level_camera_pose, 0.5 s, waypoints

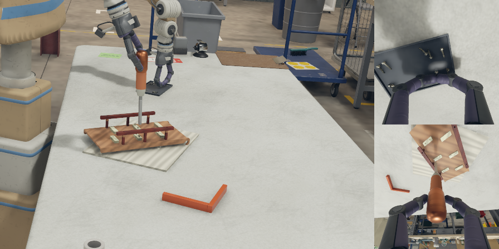R -86 481 1690, 45 89 -4, 12 -1 99, 29, tips 0 -24 145, 0 22 146. L -24 733 2293, 4 100 7, 51 -8 86, 0, tips 0 7 128, 0 -7 129. Base. Camera 739, 3 36 93, 100 -9 0
R479620673545589496512499599029t500500500i500500500 L494683823504600507551492586000t500500500i500500500 B500500500

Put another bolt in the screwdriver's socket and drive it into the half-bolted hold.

R477613682548587511506484599014t500524490i500467485 L492676814500600501515499599000t500493496i500511493
